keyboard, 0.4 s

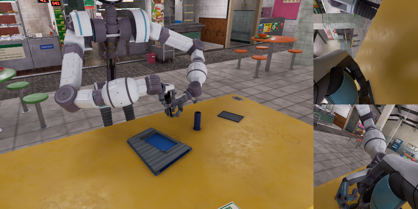R 54 525 1187, 12 94 33, 62 -33 71, 21, tips 22 32 152, 35 69 154, 8 78 154. L 78 650 1224, -28 55 -79, 94 0 -33, 0, tips 25 -51 133, 28 -67 135, 9 -55 81. Base. Camera 1458, -1 42 91, 100 3 0

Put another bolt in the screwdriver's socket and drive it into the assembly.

R> d2 w1 i3 e15 j6 x15 index -1 0 -1
